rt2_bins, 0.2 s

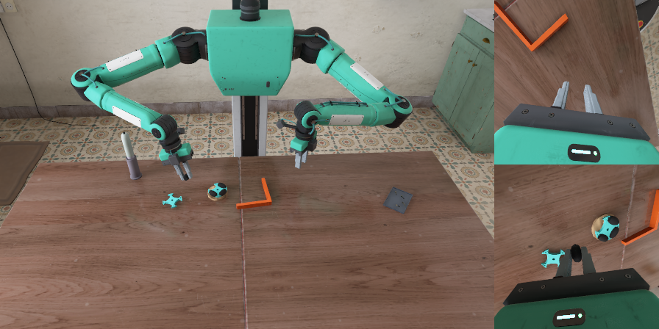R 463 -240 89, 15 28 -95, 0 96 28, 19. L 441 187 137, 0 0 -100, -81 59 0, 31. Base. Camera 1443 -4 989, -76 -1 -65, 0 100 0

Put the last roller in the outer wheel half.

0 125 155 122 138 133 101 233 128 128 128 128 128 128 184 128 128 128
